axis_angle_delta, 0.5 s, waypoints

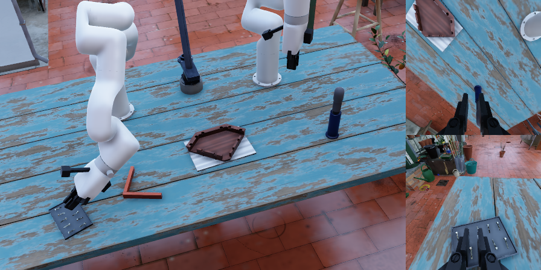R 569 -525 88, 13 -81 -58, -99 -13 -4, 13. L 397 280 308, 1 0 -100, -76 65 -1, 17. Camera 1536 -288 1113, -73 15 -67, 27 96 -7

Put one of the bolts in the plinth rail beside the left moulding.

right position: 1.6 -1.7 -4.1; rotation: -0.60 0.20 0.77 8.2
left position: -0.8 4.8 3.0; rotation: 0.80 0.60 -0.06 0.5
